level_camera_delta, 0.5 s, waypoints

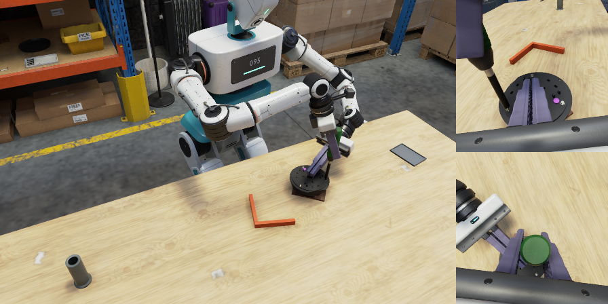R 351 748 879, 39 92 -3, -9 0 -100, 30. L 294 858 898, -64 41 -65, -71 1 70, 3. Base. Camera 927, 0 65 76, 100 0 0

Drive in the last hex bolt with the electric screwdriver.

R500512498500500502470 L500511503503500498503 B500500500
